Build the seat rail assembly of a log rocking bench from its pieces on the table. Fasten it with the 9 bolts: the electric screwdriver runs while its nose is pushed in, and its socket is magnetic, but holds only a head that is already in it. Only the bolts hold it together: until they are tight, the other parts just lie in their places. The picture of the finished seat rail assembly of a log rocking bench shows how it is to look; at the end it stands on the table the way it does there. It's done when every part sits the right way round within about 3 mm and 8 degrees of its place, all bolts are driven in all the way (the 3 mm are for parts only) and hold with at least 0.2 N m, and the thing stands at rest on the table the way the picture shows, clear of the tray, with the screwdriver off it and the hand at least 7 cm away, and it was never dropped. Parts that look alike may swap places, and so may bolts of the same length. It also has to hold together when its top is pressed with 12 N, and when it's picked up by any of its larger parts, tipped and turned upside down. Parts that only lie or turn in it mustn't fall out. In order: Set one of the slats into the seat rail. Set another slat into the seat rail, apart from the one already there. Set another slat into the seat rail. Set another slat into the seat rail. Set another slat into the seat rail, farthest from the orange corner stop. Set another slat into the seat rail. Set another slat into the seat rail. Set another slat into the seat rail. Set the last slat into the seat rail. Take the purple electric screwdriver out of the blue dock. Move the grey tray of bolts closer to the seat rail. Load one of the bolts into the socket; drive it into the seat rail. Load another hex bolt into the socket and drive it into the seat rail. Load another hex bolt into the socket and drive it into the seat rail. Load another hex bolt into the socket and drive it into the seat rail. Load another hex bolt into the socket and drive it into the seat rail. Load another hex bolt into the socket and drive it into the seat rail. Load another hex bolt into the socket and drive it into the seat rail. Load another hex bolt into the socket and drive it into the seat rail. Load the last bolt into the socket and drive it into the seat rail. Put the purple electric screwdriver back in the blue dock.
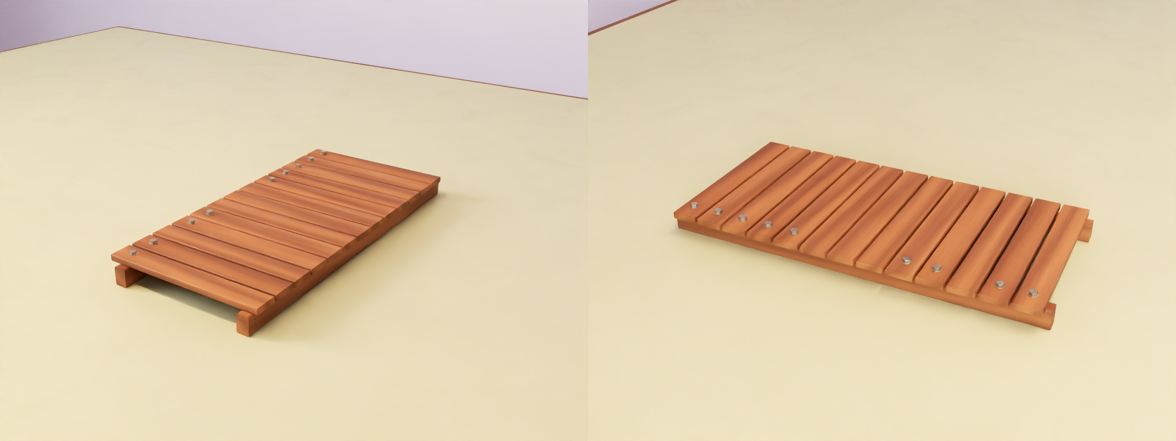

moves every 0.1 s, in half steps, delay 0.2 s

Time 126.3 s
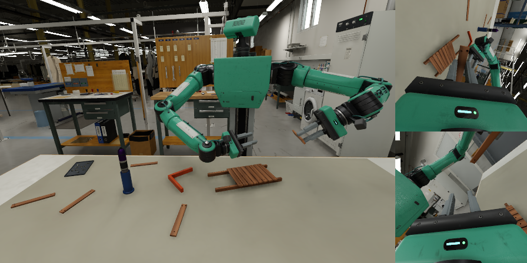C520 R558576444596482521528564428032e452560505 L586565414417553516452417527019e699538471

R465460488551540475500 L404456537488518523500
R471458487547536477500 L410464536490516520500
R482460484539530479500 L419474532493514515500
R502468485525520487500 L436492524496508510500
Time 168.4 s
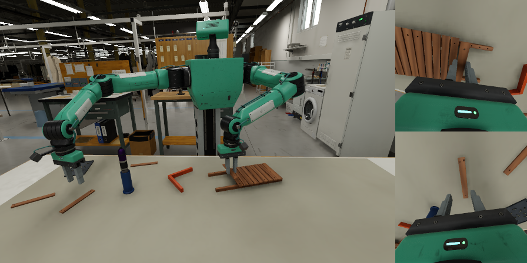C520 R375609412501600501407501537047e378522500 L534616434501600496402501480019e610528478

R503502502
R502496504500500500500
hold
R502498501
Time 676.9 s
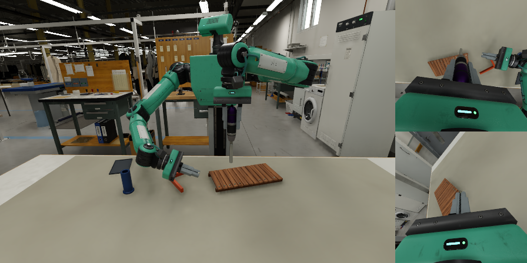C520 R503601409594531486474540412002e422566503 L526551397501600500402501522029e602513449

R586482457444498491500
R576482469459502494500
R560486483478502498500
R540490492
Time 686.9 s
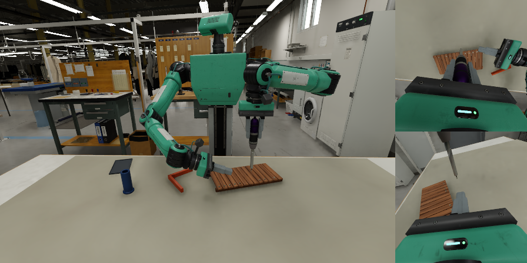C520 R535601414593537498497503400000e438567496 L553566414500600499400500510029e635523458

R588526559499480535500 L587520557502486501500
R589524558495482535500 L587520557502486501500e585502557
R587526557494486532500 L588522555501486498500
R582528553492488528500 L582526551501488498500
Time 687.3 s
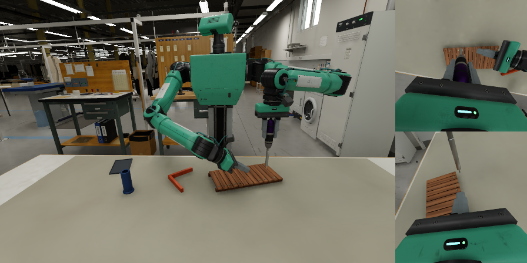C520 R554607426580559510511503401000e447560488 L572571426499600499400499499029e654525470

R573534545492492524500 L564536542500492500500
R555542537493496519500 L543546529500494500500
R530542521495498511500 L521544515
R507538507 L504534505501498498500
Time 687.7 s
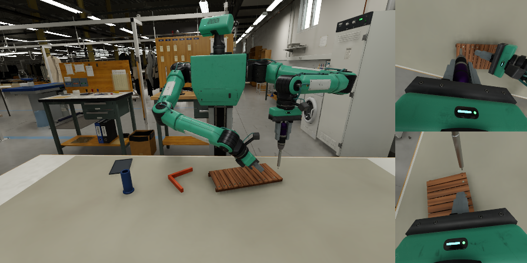C520 R570615435567573511516500401000e459556483 L587579434500600499400500493029e667527481

R499528502 L496518502
R499514502 L496504502
R500506504
R500506504
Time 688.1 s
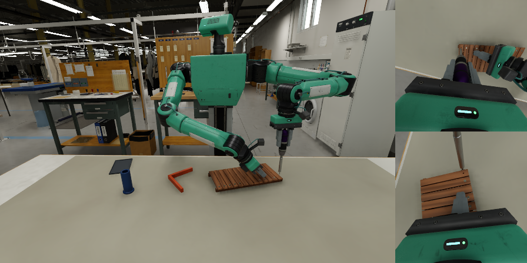C520 R571621436566574511517500401000e462559484 L587585434500600500400500492029e667528482

hold
R500508504
hold
L499496502
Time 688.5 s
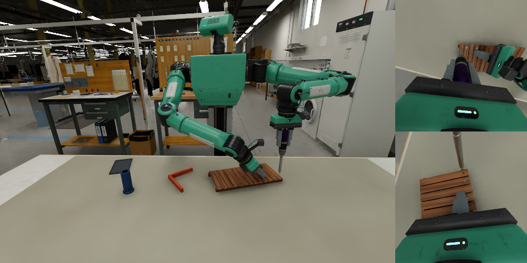C520 R571621436566574511517500401000e462559484 L587585435500600500400500492029e667528482

hold
hold
hold
hold
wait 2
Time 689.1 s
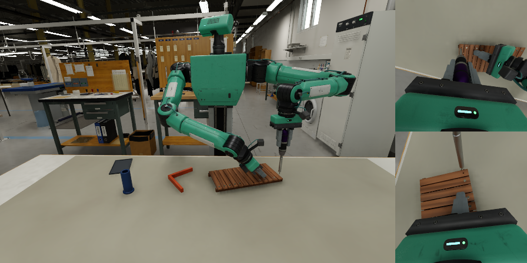C520 R571621436566574511517500401000e462559484 L587585435500600500400500492029e667528482

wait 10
L499502502
L500508500
L498510499
L498506499
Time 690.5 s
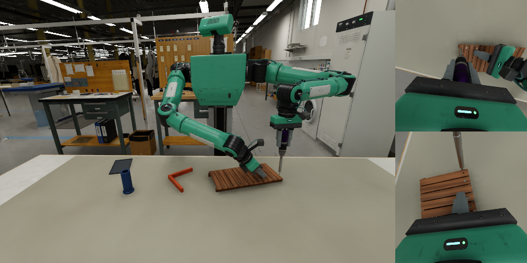C520 R571621436566574511517500401000e462559484 L587586435500600500400500492029e667529482

L499502502
L501500503
L499500502
hold
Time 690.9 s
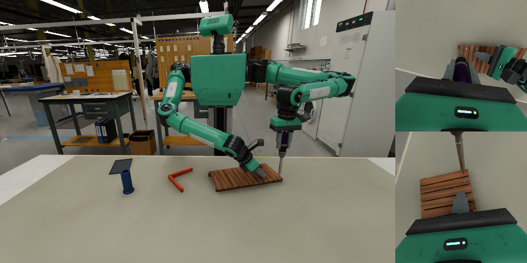C520 R571621436566574511517500401000e462559484 L587587434500600500400500492029e667529482

hold
hold
hold
hold
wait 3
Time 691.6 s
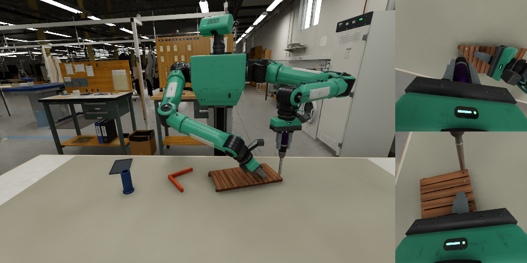C520 R571621436566574511517500401000e462559484 L587587434500600500400500492029e667530482

L499498502
L499502502
L499504502
L499502502
L499502502
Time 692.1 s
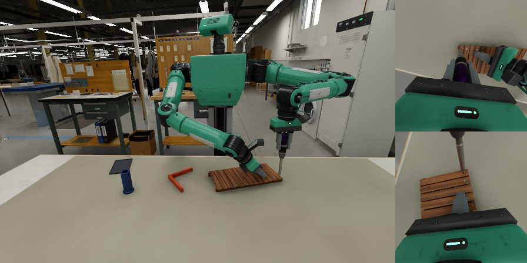C520 R571621436566574511517500401000e462559484 L587588434500600500400500492029e667530482

L499504502
hold
L499504502
hold
L499504502
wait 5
L499498502
L499494502
L499494502
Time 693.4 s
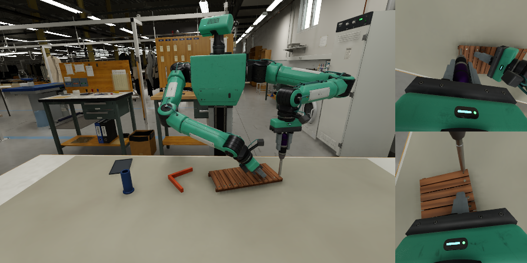C520 R571621436566574511517500401000e462559484 L587588434500600500400500492029e667530482

L499492502
hold
hold
hold
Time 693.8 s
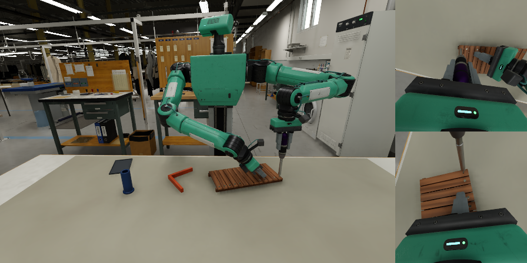C520 R571621436566574511517500401000e462559484 L587588434500600500400500492029e667530482

hold
hold
hold
hold
hold
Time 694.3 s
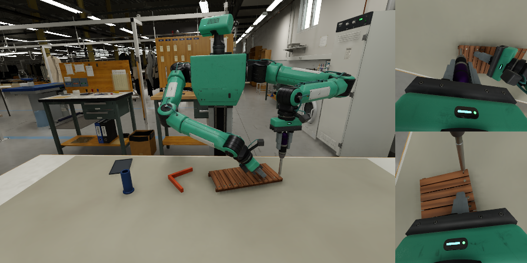C520 R571621436566574511517500401000e462559484 L587588434500600500400500492029e667530482

hold
L498500503
L498504503
hold
L497500501
L497500501
